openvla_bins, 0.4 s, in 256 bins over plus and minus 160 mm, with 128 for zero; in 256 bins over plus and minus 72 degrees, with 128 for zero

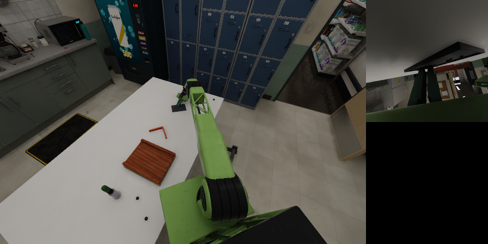R -63 -163 1381, -49 87 -3, 82 44 -37, 6. Base. Head -19 50. Camera 964, 0 -64 -77

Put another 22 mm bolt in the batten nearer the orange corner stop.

124 131 97 118 140 133 0 128 128 128 128 128
